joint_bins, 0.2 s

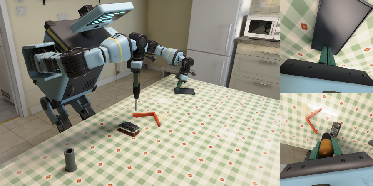R joints 132 14 -82 90 -79 101 47, 491 -19 1010, 0 0 -100, 50 -87 0, 34. L joints 95 72 -74 76 -86 91 42, 456 538 781, -20 -16 -97, 64 -77 0, 2. Torso joints 358. Base. Camera 1109 -866 1429, -52 74 -41, 81 59 3

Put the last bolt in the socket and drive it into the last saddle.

128 128 128 128 128 128 128 0 133 131 132 136 130 135 134 0 128 128 128 128
